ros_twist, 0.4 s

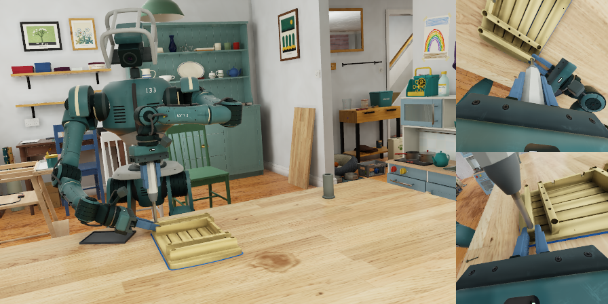R 479 50 30, -21 88 -43, 97 23 0, 13. L 471 56 166, 2 -2 -100, 50 -87 2, 29. Base. Camera 1716 162 447, -98 11 -16, 12 99 -8

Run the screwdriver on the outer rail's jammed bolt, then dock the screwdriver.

right_twist: {linear: {x: 0.000, y: 0.000, z: 0.000}, angular: {x: 0.00, y: 0.00, z: 0.00}}
right_gripper: {position: 0.000}
left_twist: {linear: {x: 0.000, y: 0.000, z: 0.000}, angular: {x: 0.00, y: 0.00, z: 0.00}}
left_gripper: {position: 0.000}
cmd_vel: {linear: {x: 0.000, y: 0.000}, angular: {z: 0.000}}
